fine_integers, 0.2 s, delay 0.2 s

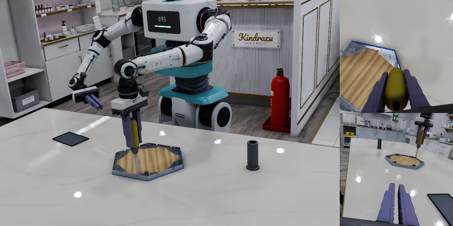R 361 -260 93, 17 96 -23, 98 -17 0, 8. L 617 297 144, 0 1 -100, 99 13 0, 34. Base. Camera 1464 1359 721, -66 -68 -34, -70 71 -7
36133,-26050,9310,-15225,-12779,-12044,791,61681,29672,14394,-20727,-23504,-90,3372,0,0,0

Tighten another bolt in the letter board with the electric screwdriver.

36119,-26021,9285,-15233,-12796,-12033,895,61682,29664,14577,-8711,-30110,-46,2394,8,-2,0
